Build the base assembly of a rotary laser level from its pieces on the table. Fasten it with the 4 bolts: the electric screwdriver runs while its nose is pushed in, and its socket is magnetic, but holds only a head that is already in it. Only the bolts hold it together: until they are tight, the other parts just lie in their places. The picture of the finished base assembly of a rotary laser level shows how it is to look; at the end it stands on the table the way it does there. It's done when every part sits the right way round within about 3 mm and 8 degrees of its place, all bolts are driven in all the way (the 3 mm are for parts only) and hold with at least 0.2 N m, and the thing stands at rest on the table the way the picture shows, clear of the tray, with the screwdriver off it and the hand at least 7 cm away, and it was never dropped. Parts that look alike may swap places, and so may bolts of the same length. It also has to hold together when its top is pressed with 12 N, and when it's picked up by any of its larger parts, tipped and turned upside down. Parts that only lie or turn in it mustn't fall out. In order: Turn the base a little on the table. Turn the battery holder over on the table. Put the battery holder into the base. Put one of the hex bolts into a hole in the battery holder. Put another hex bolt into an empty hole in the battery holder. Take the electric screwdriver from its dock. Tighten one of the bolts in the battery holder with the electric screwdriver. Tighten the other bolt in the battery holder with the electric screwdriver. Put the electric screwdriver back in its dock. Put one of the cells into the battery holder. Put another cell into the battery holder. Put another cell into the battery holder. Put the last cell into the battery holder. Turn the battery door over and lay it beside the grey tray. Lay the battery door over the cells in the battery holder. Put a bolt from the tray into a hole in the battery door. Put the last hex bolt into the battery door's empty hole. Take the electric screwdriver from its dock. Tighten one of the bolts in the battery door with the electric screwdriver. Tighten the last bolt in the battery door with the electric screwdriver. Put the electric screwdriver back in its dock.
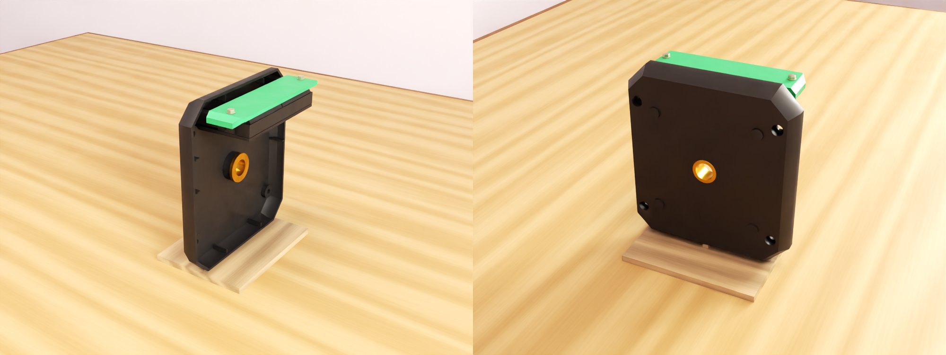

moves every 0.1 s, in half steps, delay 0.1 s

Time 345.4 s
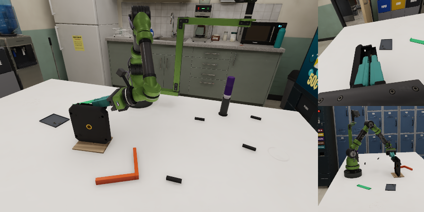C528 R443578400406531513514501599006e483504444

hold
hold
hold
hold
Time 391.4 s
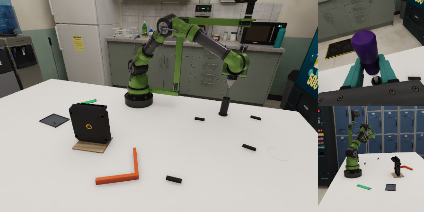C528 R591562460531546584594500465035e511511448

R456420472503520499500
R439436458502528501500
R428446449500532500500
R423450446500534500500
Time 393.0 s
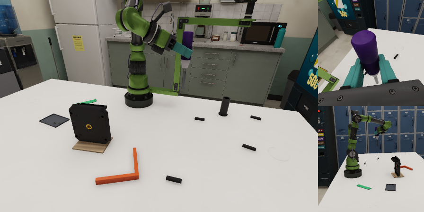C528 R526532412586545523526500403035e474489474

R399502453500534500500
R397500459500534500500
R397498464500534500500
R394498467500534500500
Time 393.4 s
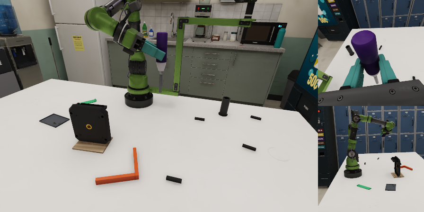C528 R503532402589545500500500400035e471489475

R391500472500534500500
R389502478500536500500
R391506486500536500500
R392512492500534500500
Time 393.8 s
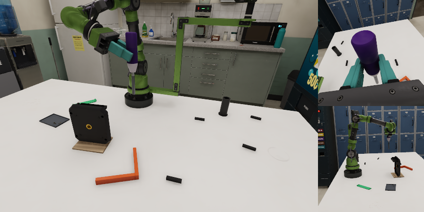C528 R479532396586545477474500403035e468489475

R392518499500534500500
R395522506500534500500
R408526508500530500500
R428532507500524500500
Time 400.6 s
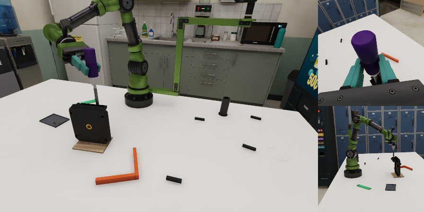C528 R448545398573545449442500418035e462490472

R490502508
R490504508
R495504504
R499504502
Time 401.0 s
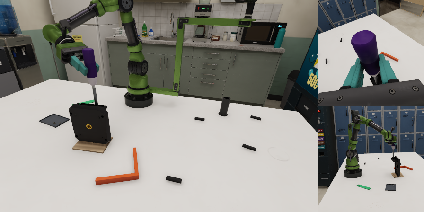C528 R446546399573545449442500418035e461491472

hold
hold
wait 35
R500502500
R500504500
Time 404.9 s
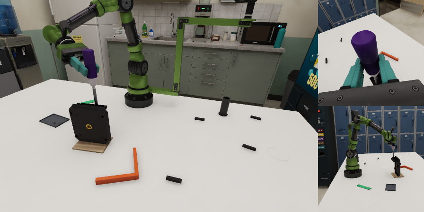C528 R446547399573545449442500418035e461491472

R500506500
R500504500
R500502500
hold
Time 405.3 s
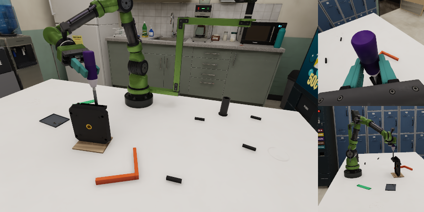C528 R446548399573545449442500418035e461491471

hold
R502502501
R501502503
R501500503
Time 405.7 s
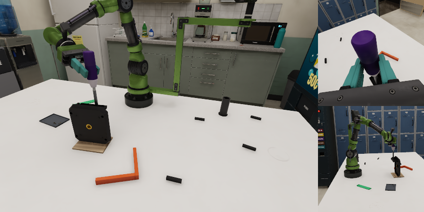C528 R446548399573545448442500418035e461491472

hold
R499500502
R497500501
hold
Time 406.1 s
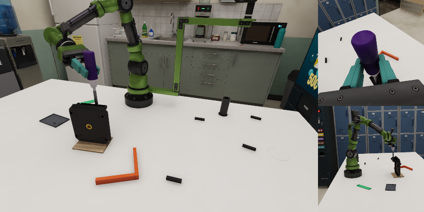C528 R446548399573545449442500418035e461491472

R499498497
hold
R501500498
R503500499
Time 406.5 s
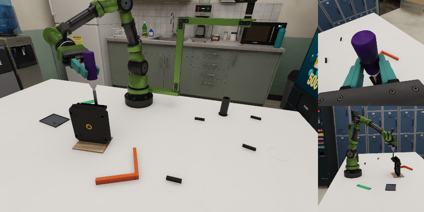C528 R446548399573545449442500418035e461491471

hold
R503500502
hold
R501500503
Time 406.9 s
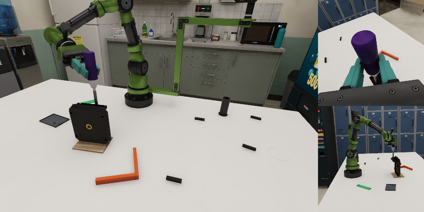C528 R446548399572546448442499418035e461491472

R499500502
R497500501
hold
R500500500
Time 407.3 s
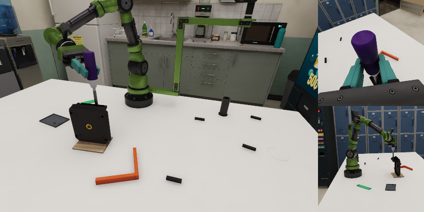C528 R446548399573545448442500418035e461491472

R501500498
hold
hold
hold
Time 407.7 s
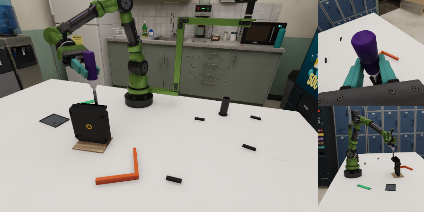C528 R446548399573545449442500418035e461491471

hold
hold
hold
R500502500
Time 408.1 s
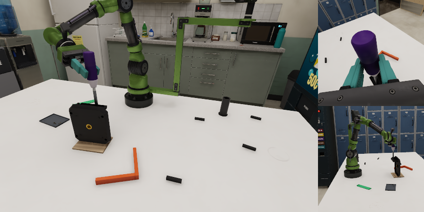C528 R446548399573545449442500418035e461491471

R500506500
R500508500
R500508500
R500508500
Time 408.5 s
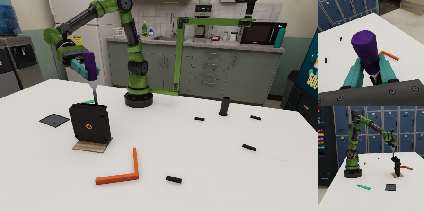C528 R446549399573545449442500418035e461491471

R500508500
R500508500
hold
hold
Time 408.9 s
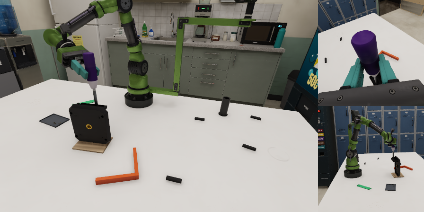C528 R446549399573545449442500418035e460491471

R501508498
hold
hold
hold
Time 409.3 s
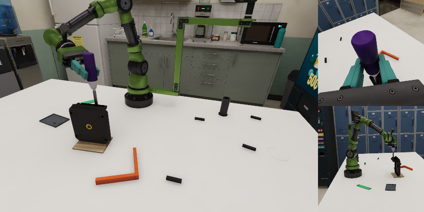C528 R446549399573545449442500418035e460491471

hold
hold
R500508500
hold
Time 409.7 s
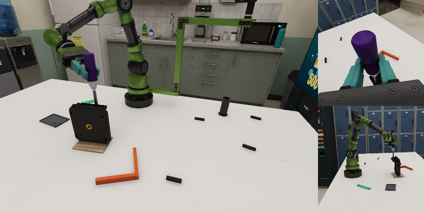C528 R446549399573545449442500418035e460491471

hold
R501506498
hold
hold
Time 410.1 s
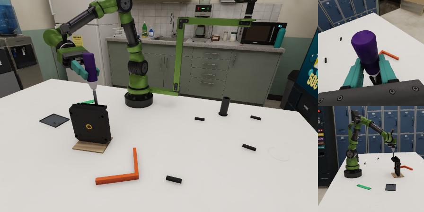C528 R446550399573545449442501418035e460491471

hold
hold
Re492500509
hold
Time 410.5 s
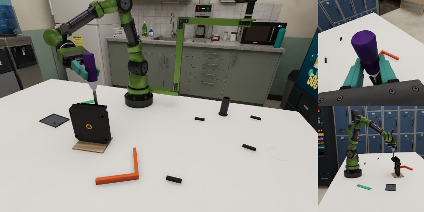C528 R446550399573545449442501418035e460491471

hold
R500506500
hold
R499508502
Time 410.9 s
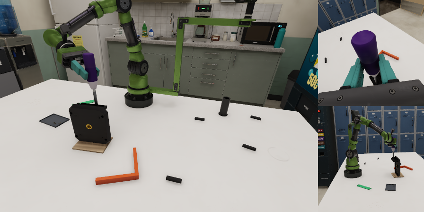C528 R446550399573545449442500418035e459491472

hold
hold
hold
R500508500
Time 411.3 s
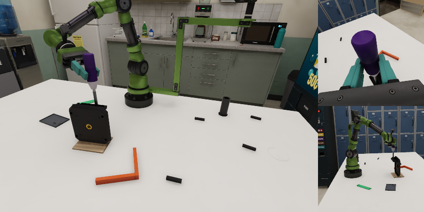C528 R446550399573545449442500418035e459491472

hold
hold
R500508500
hold
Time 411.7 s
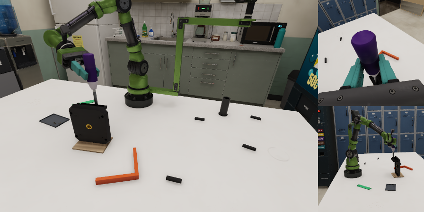C528 R446550399573545449442500418035e459491472

hold
hold
R500508500
hold
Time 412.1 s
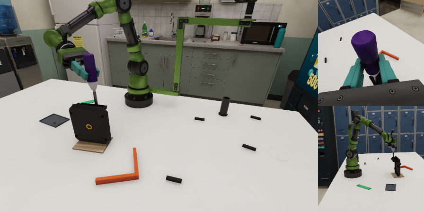C528 R446550399573545449442500418035e459491472

hold
hold
R500508500
hold
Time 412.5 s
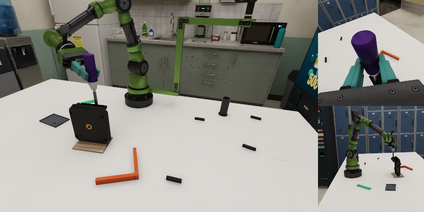C528 R446550399574545449443500418035e459491471

hold
hold
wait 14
R499506502
R499504502
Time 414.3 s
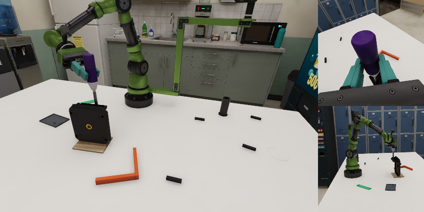C528 R446550399573544449442500418035e459491472

R498504496503500502500
R497506491509500501500
R496508481517500500500
R496510471526500498500
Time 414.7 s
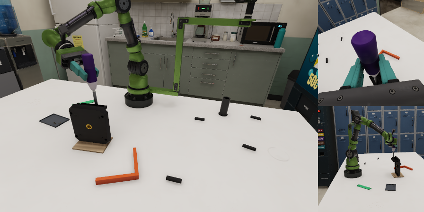C528 R445550398574546451443504418035e459492471

R496510463530500499500
R494514462533502498500
R494516462534502496500
R494520462534502496500
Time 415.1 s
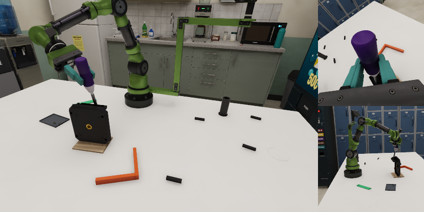C528 R444551389576555465443528422035e455496460

R495522465531500497500
R496520471527500496500
R496518478518500498500
R497514486513500499500
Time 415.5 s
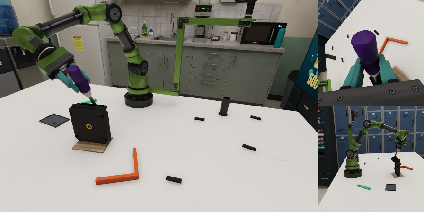C528 R443554383577559476445544429035e452501452

R498508492
R498504496
R498500499499500502500
R500498500
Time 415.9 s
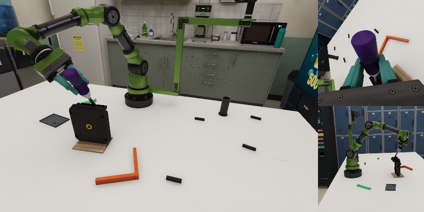C528 R443555382578559479445548432035e450503449

R500496500
R498494499
R498492499
R498488499
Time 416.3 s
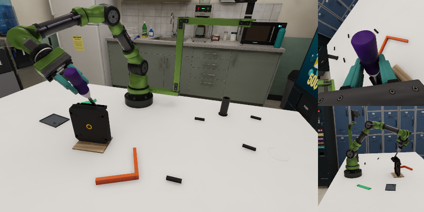C528 R443554381577560478444547432035e450503449

R500490500
hold
hold
hold
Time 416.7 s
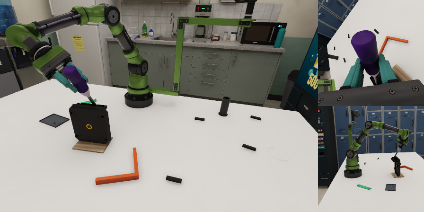C528 R443553381577560478444547431035e450503450

hold
hold
R500498500
hold
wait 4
